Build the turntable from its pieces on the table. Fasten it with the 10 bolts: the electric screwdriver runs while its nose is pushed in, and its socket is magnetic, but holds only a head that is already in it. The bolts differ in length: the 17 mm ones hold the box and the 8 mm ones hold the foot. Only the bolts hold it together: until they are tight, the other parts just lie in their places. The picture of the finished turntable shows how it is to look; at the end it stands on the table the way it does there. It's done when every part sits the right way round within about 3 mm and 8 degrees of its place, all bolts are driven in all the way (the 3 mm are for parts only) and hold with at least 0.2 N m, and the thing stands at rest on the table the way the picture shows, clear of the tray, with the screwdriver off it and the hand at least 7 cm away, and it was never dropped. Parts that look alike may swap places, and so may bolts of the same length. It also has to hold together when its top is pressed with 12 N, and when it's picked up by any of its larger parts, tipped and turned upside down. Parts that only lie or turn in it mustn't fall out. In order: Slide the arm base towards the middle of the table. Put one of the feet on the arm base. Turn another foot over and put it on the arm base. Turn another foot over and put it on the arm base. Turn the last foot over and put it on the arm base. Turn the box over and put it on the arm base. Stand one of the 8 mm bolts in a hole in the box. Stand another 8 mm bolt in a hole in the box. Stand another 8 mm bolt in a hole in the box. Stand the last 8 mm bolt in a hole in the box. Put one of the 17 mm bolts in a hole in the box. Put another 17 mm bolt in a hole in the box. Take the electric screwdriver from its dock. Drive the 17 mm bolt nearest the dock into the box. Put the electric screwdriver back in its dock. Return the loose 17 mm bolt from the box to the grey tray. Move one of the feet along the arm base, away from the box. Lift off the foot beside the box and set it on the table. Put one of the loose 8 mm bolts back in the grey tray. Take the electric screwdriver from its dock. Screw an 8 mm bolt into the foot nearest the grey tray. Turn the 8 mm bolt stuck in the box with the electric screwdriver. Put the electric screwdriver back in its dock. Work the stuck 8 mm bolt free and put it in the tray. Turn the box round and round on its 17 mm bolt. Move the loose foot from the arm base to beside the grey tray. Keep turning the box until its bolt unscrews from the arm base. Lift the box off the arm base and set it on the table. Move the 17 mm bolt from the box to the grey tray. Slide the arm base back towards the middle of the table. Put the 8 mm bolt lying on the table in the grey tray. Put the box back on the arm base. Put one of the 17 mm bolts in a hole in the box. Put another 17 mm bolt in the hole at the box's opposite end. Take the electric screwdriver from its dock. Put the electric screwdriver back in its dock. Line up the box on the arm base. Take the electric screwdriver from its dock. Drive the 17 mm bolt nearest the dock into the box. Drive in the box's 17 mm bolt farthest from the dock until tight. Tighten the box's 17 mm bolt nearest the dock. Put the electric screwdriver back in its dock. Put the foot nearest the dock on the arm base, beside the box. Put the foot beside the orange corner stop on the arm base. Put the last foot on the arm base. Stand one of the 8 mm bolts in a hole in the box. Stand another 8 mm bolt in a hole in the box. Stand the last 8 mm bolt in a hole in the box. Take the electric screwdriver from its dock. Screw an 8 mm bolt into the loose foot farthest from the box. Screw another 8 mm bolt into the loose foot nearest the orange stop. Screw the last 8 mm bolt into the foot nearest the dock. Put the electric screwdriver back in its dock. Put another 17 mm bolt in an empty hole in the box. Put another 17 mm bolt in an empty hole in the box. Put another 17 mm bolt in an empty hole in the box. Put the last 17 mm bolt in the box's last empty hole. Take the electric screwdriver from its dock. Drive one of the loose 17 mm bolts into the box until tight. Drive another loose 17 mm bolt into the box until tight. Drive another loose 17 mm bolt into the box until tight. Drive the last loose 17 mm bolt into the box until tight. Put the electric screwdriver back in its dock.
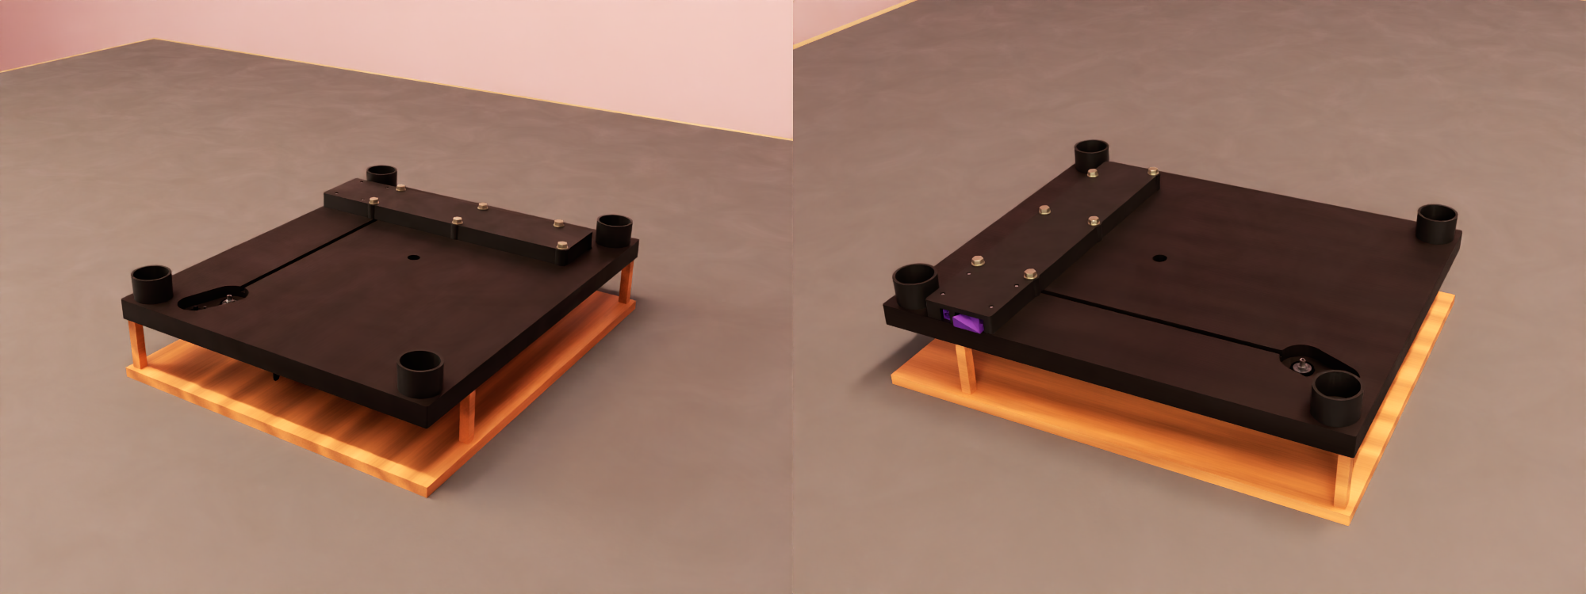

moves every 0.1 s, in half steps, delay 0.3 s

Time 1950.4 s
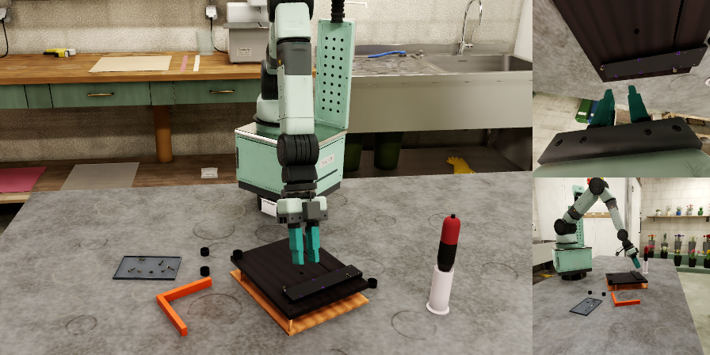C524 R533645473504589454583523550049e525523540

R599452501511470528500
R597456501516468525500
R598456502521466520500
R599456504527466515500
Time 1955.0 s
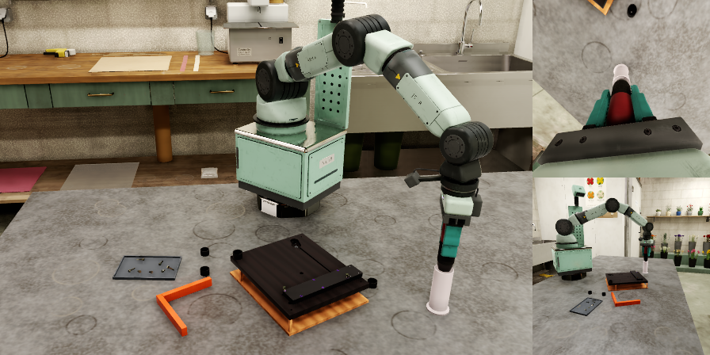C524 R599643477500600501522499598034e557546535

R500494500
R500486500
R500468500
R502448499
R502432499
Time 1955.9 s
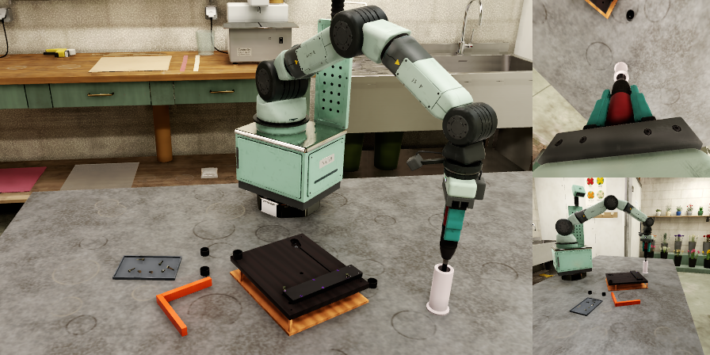C524 R598627476500600501522499598034e555540538

R500440500
R501460502
R500476500
R500490500
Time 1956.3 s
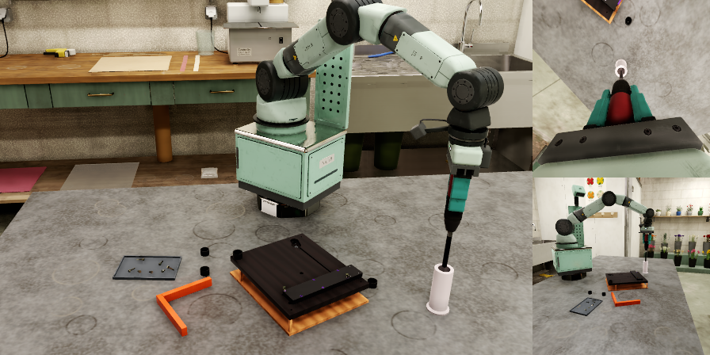C524 R599613476500600501522499598034e553535541

hold
hold
hold
hold
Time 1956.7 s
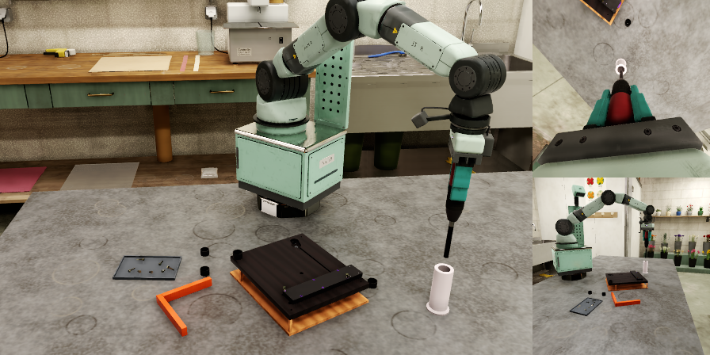C524 R599611476500600501522499598034e553534541

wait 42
R500496500
R500490500
R496484500500502500500
R479482503500510500500
R456484507500522500500
R431494511500542500500
R414506514500558500500
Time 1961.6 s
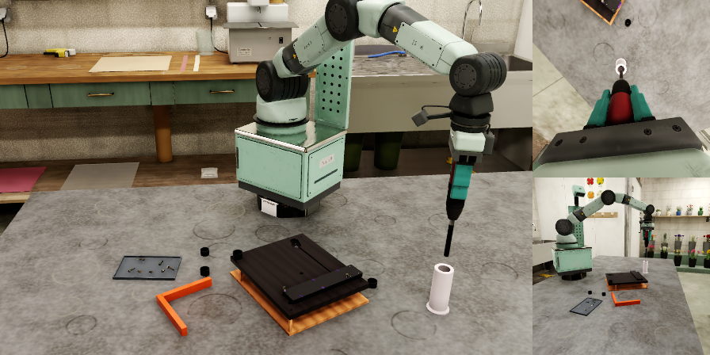C524 R597609477500600501525499597034e552532542

R408510513500568500500
R416510513500570500500
R421508510501570502500
R419510511501572502500
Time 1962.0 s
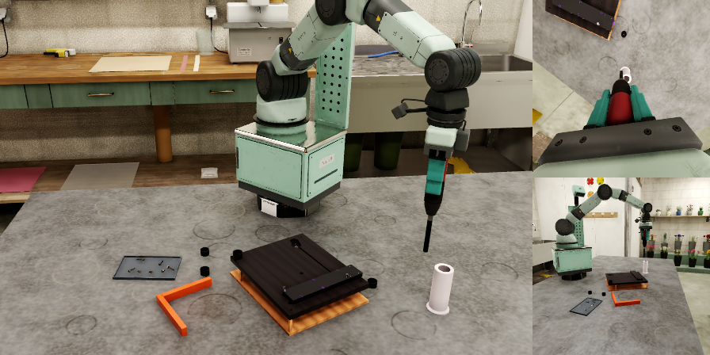C524 R581610479500600501559499581034e544523547

R419508511500570500500e486478520
R416510513500568500500
R419508511500558500500
R428512511501546502500
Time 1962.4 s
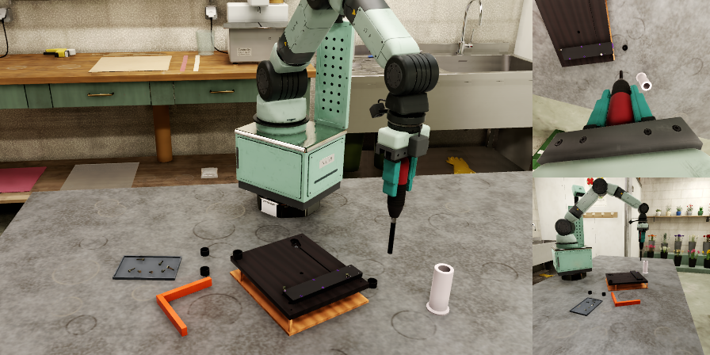C524 R566612481500600501588500548034e540518550

R451518507501530502500
R475522505500514500500
R489514501500506500500
R498504501
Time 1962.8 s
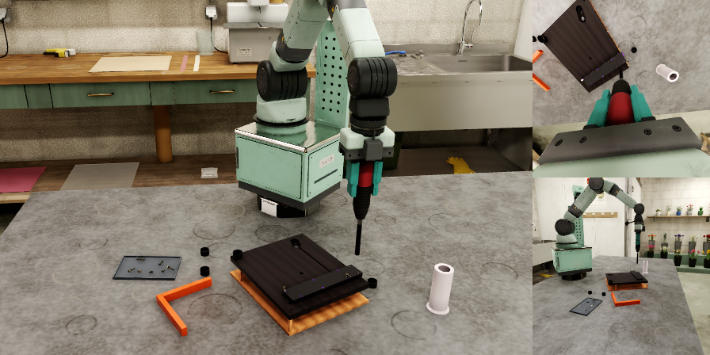C524 R551615483500600501599500511034e537515552

hold
hold
R500498500
hold
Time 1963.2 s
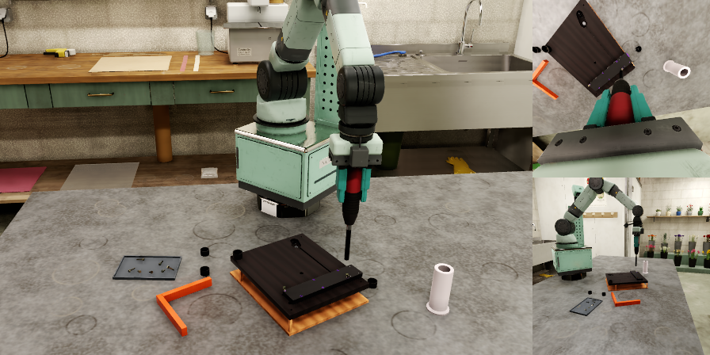C524 R549617484500600501600500506034e536515552

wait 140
R507502505
R523512521
R538526536
R545538543
R540544539
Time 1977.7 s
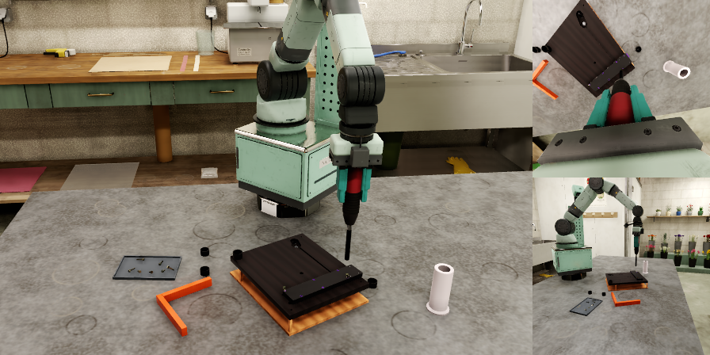C524 R550618485500600501600500506034e537515552

R525540525
R510530510
R501516502
hold
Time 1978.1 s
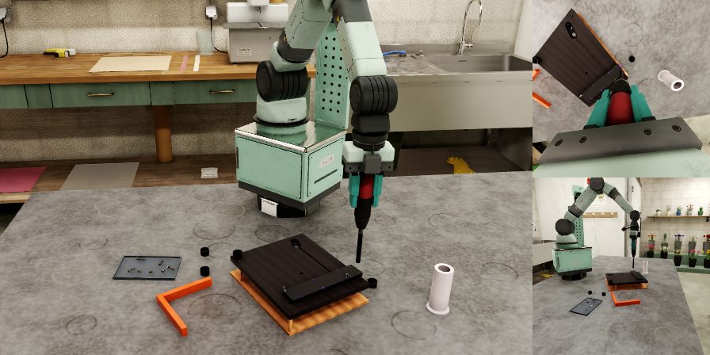C524 R558626493500600501600500506034e542516553

hold
hold
hold
hold
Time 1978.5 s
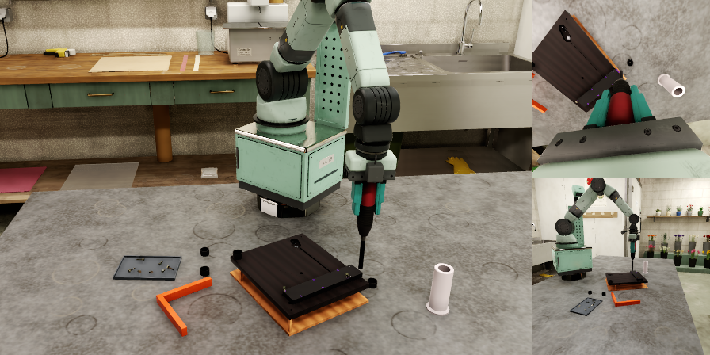C524 R558629493500600501600500506034e542517552

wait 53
R499498498502500499500
R498498497
R496500497
R496500497
R496498497
R498498497
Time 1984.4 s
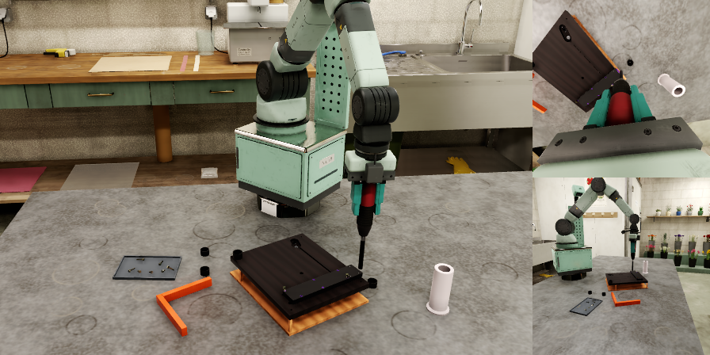C524 R558630493500600502600500506034e542517551

R498498497
R496498497
R498496497501500502500
R499498498
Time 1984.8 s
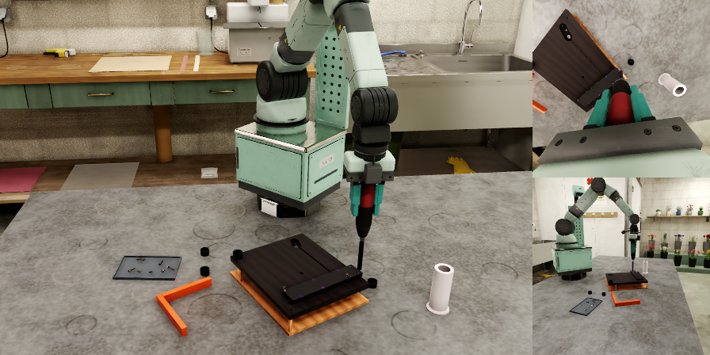C524 R557630492500600502600500506034e541518551

hold
hold
hold
hold
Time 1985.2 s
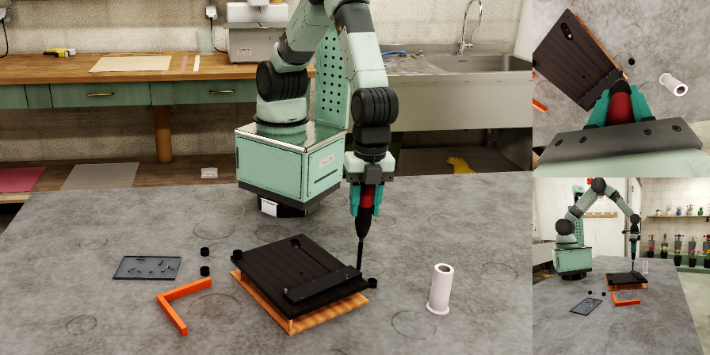C524 R557630492499600503600500506034e542518551

hold
hold
hold
hold
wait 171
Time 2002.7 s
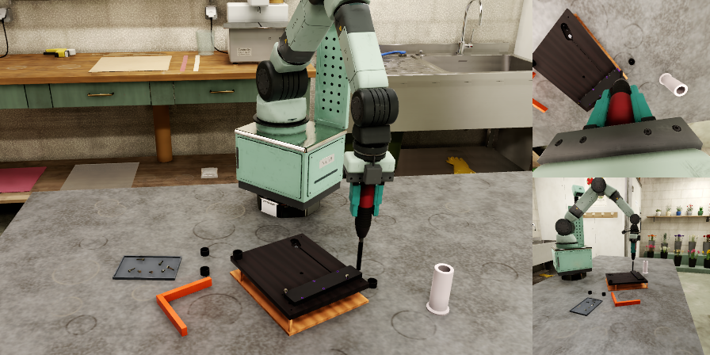C524 R557630492499600503600500506034e542518551

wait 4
R501498502
R504498503
R505492502
R503482501
R499466498
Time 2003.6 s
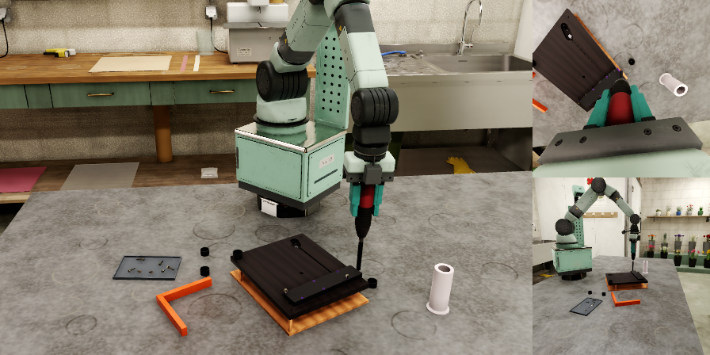C524 R557630492499600503600500506034e542518551

R496454497
R484446484
R465444467
R447456447499500498500
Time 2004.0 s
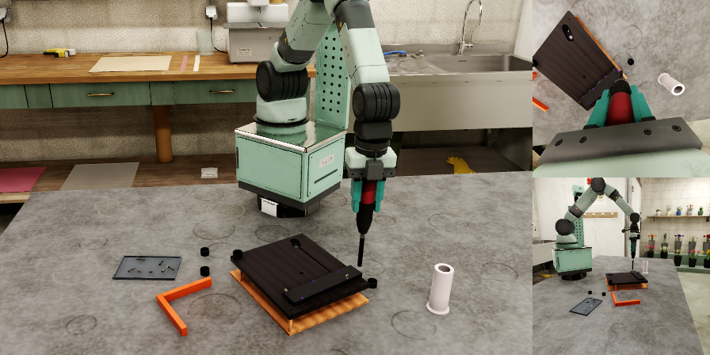C524 R558625492499600502600500506034e541516553

R439478436
R438504434
R441524437498500501500
R454540450
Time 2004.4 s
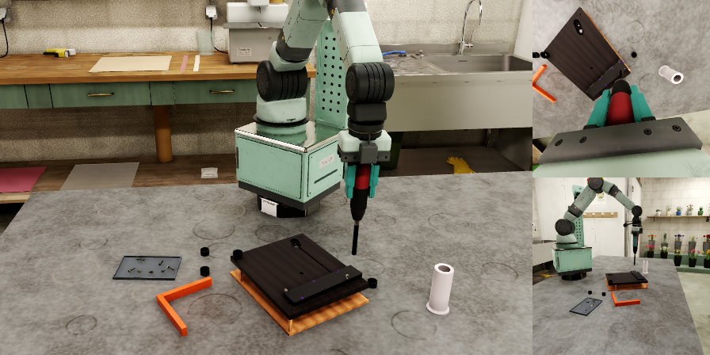C524 R548615482500600502600499506034e535516551

R472554470
R488552486e505528476
R495542496
R500524500
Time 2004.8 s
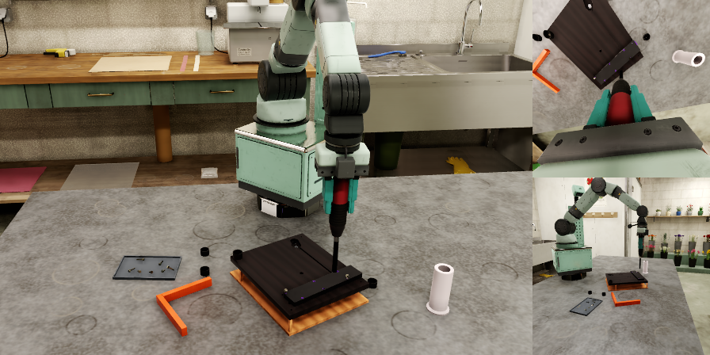C524 R539622473500600502600500506034e532523542

hold
hold
hold
hold
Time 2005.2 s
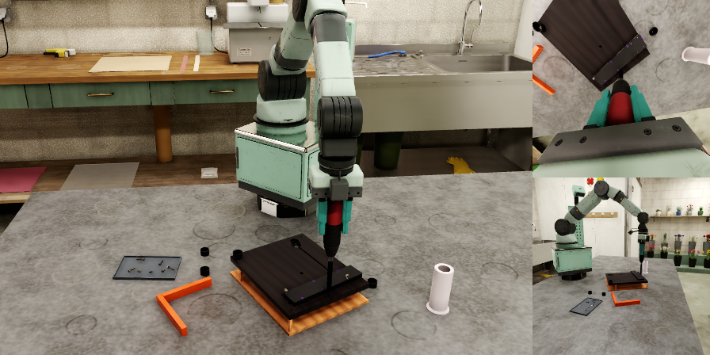C524 R538630472500600502600500506034e533526539

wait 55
R498498501
hold
R497498502
R497498502
R497498502
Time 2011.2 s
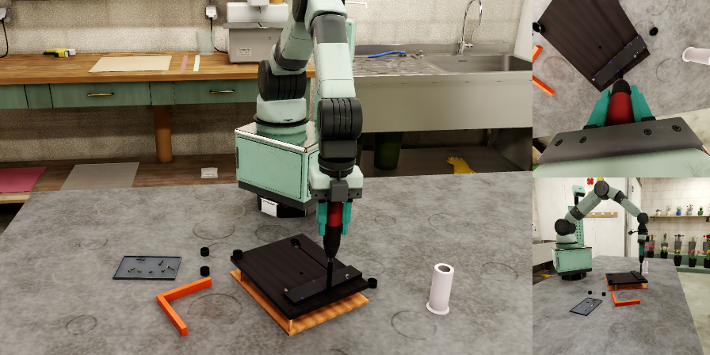C524 R538630472500600501600500506034e533526539

R497498504
R497498504
R497498504
R495498503
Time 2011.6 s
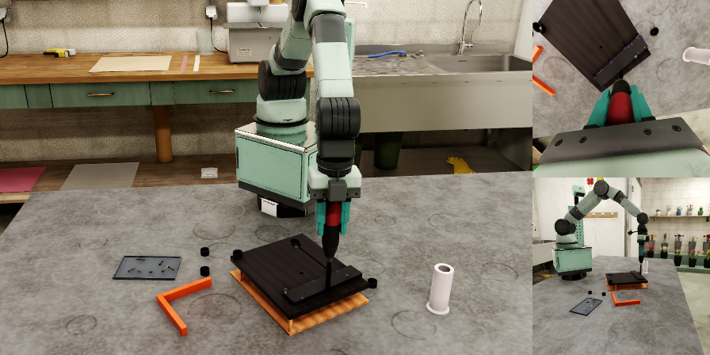C524 R538630472501600501600499506034e532526540

R497498502
hold
hold
hold
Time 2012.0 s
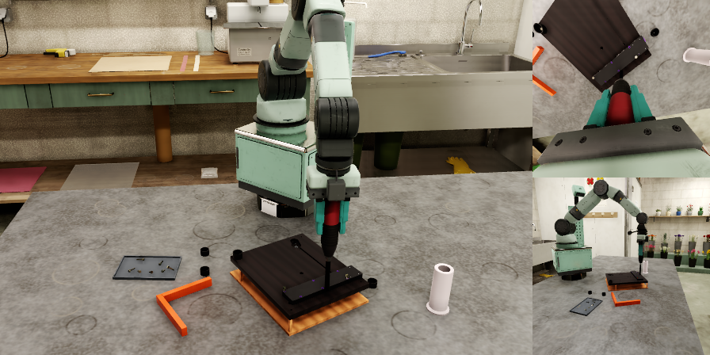C524 R537630473501600501600499506034e532525540

hold
hold
hold
hold
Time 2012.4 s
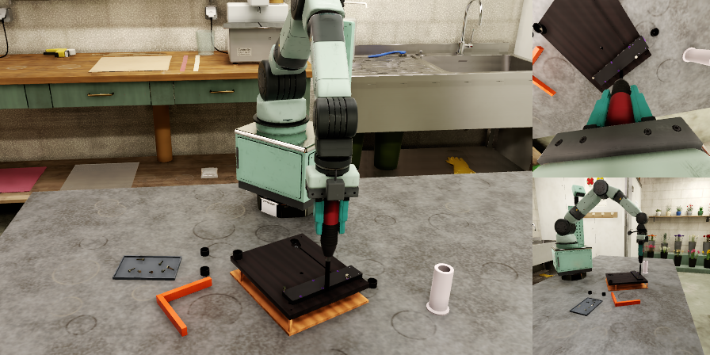C524 R537629473501600501600499506034e532525540

hold
hold
hold
hold
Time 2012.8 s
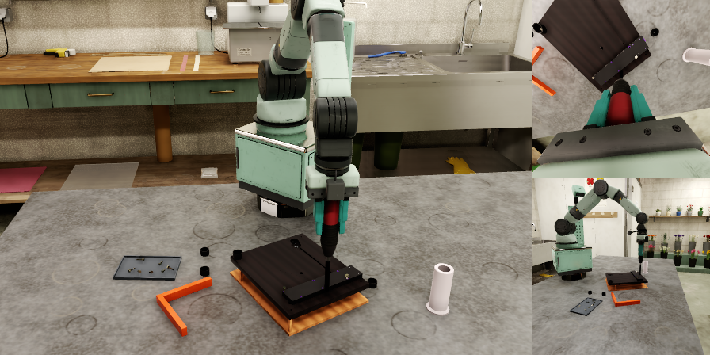C524 R537629473501600501600499506034e532525540

hold
hold
hold
hold
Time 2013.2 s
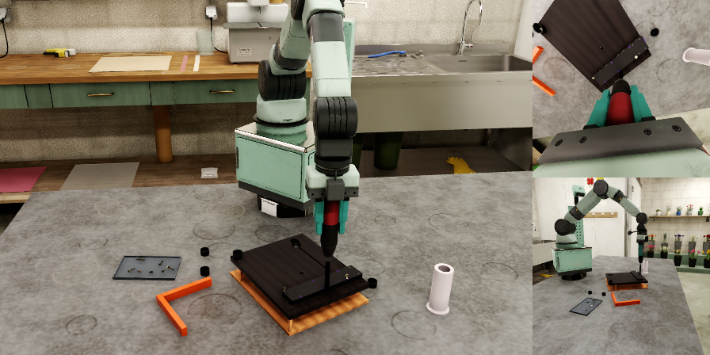C524 R537629473501600501600499506034e532525540

hold
hold
hold
hold
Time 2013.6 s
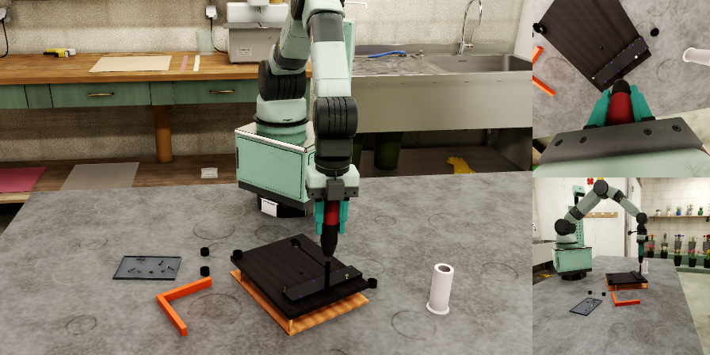C524 R537629473501600501600499506034e532525540

hold
hold
hold
hold
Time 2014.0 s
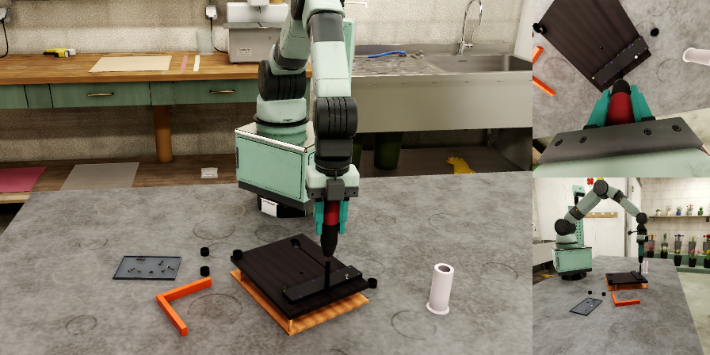C524 R537629473501600501600499506034e532525540

hold
hold
hold
hold
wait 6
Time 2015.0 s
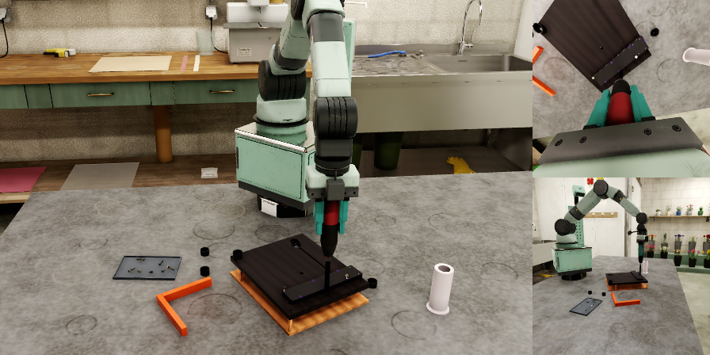C524 R537629473501600501600499506034e532525540

hold
hold
hold
hold
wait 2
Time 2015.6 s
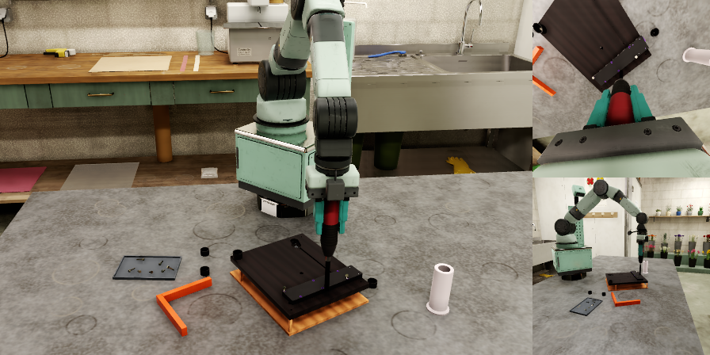C524 R537629473501600501600499506034e532525540

hold
hold
hold
hold
hold
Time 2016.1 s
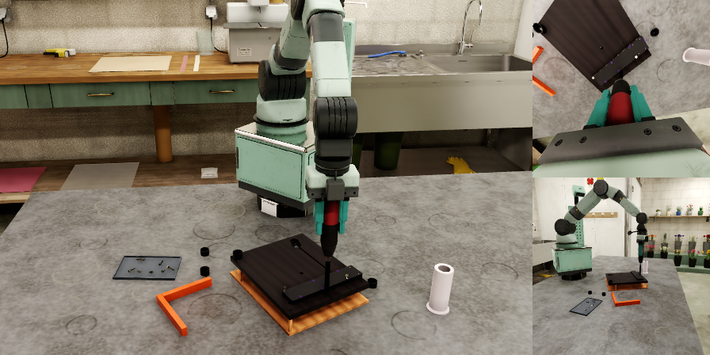C524 R537629473501600501600499506034e532525540

hold
hold
hold
hold
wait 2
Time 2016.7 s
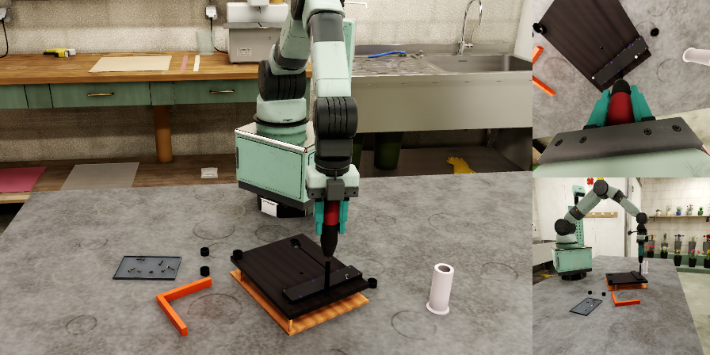C524 R537629473501600501600499506034e532525540

hold
hold
hold
hold
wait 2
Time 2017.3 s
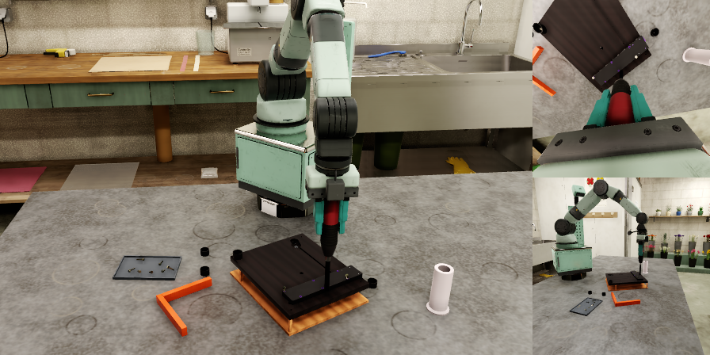C524 R537629473501600501600499506034e532525540

hold
hold
hold
hold
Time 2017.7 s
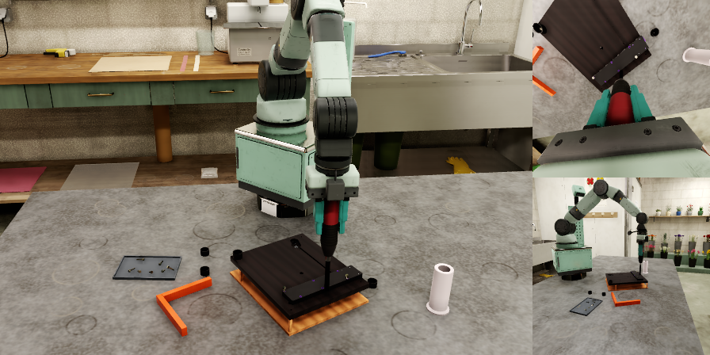C524 R537629473501600501600499506034e532525540

hold
hold
R502500499
R503500498
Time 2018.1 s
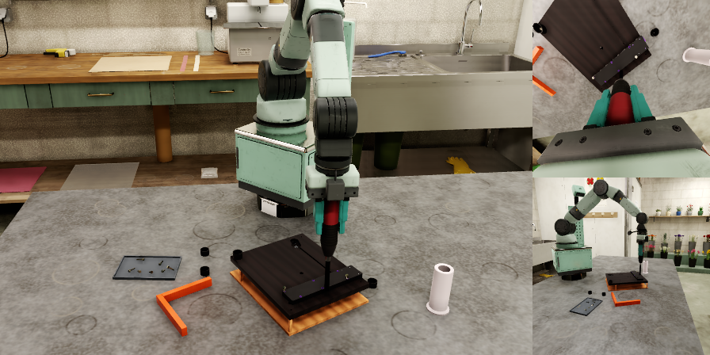C524 R537629473501600501600499506034e532525540

R505498497
R505494497
R503486498
R502478499
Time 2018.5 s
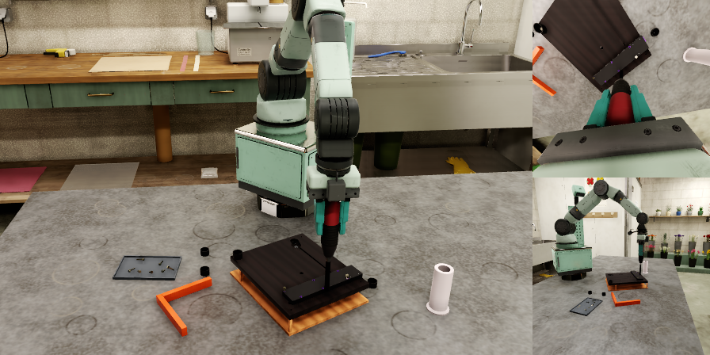C524 R538630472500600502600500506034e532526540

R500474500
R509468500500496500500
R524458502500488500500
R555458504500472500500
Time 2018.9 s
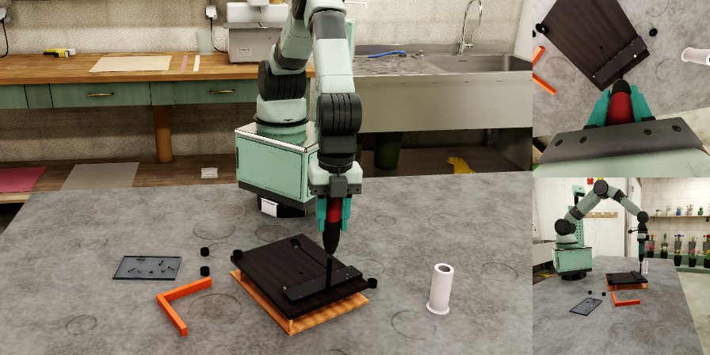C524 R538626472500600501600500506034e532524541

R584468506500456500500
R605476507500440500500
R606480509500432500500
R604480510500428500500
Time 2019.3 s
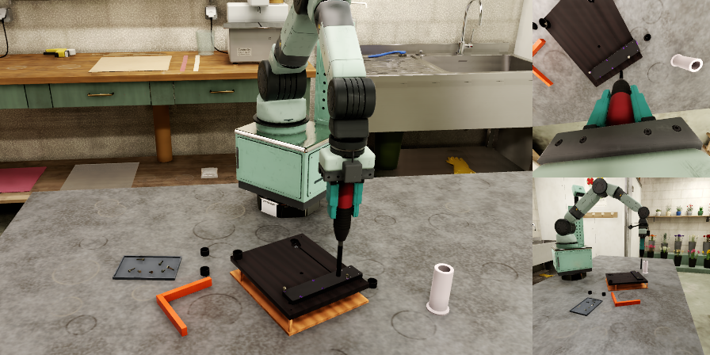C524 R548619473500600501597500525034e535522544

R606478509500424500500
R605478507500424500500
R602478507500428500500
R603480508500436500500
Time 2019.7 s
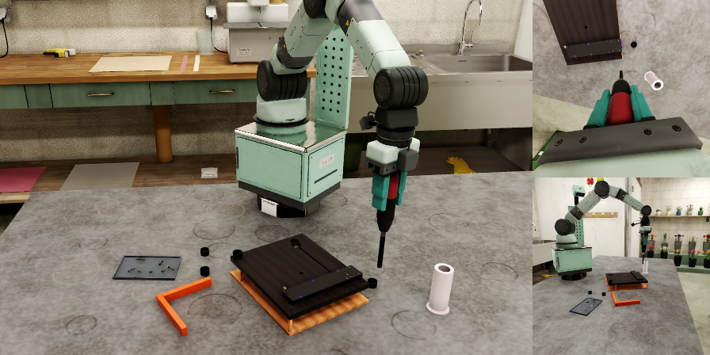C524 R573614475499600501567500574034e542524544

R598482507500446500500
R579494506500462500500
R553510505500476500500
R529514502500488500500
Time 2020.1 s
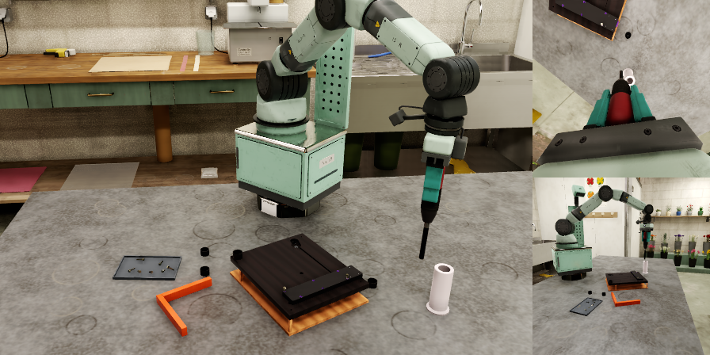C524 R593611476498600501529500596034e549530542

R511508499
hold
hold
hold
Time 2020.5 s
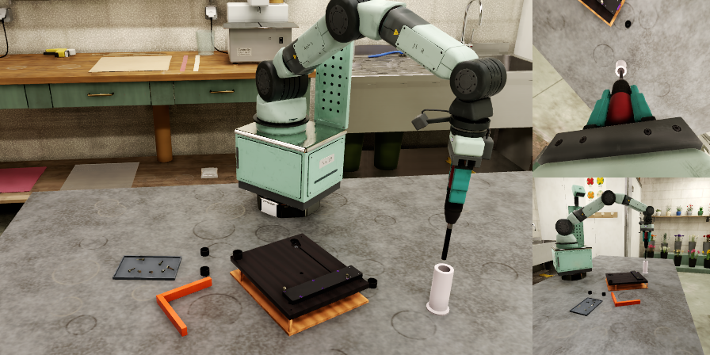C524 R599613477498600501521500598034e554535541

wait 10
R500500500
R501526502
R503560501
R502580499
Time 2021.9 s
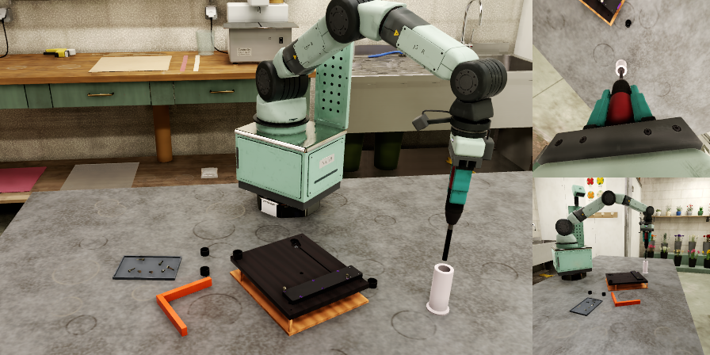C524 R599613477498600501522500598034e553535541

R502578499
R500572500
R500564500e513528490
R499556498
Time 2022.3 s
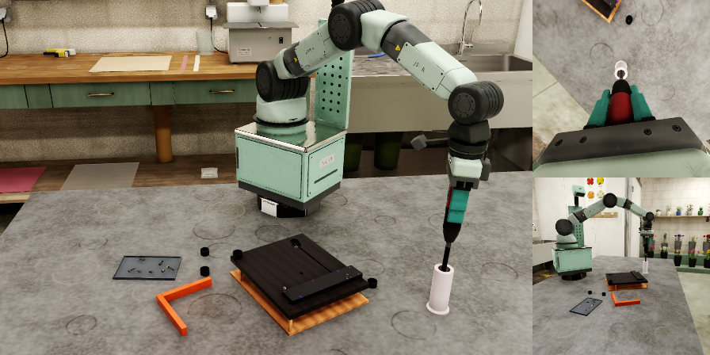C524 R599629477498600501522500598034e555540538

R502546499
R500532500
R501516502
R500504500
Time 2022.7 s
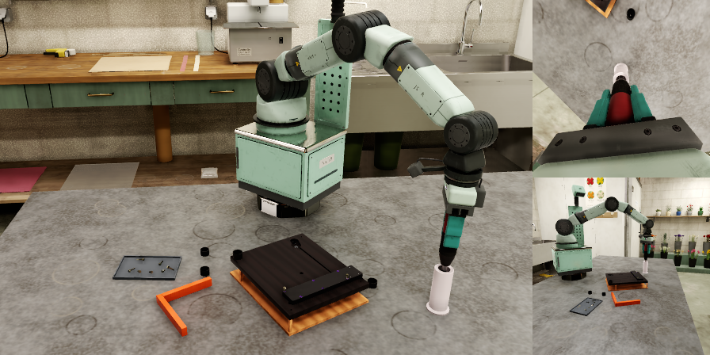C524 R599640476498600501522500598034e557546536

hold
hold
hold
hold
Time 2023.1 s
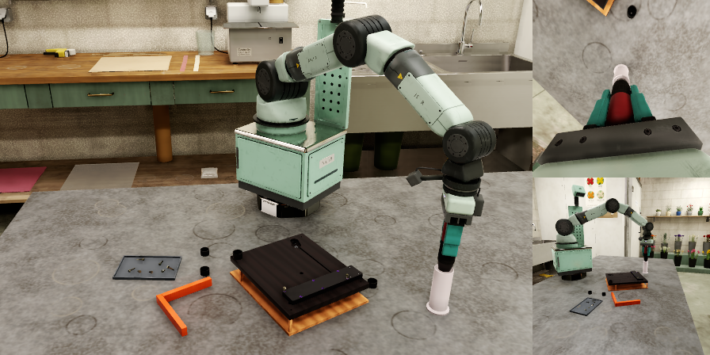C524 R599642477498600501522500598034e558547536

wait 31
R502498499501500497522
R502500499
hold
R503500501500500500500
hold
hold
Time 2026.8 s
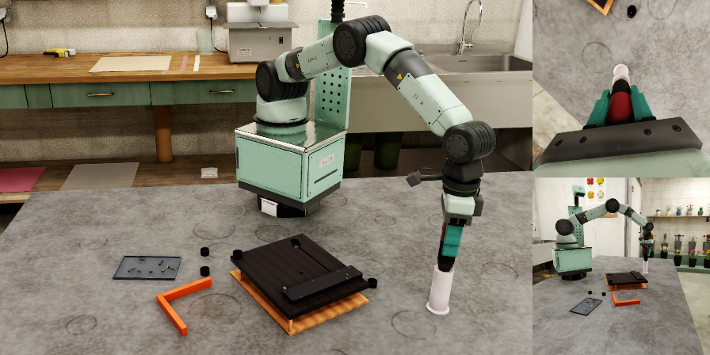C524 R599642476499600501522499598050e557547535

hold
R497494499
R498482501
R500458500
R502432499
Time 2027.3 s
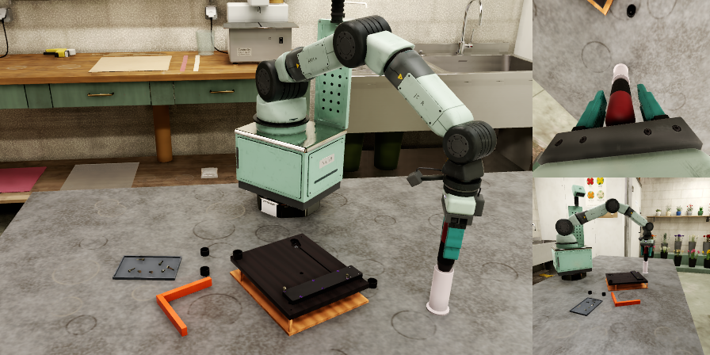C524 R599642477498600501522499598056e557547536

R500414500
R500406500
R500420500
R500450500
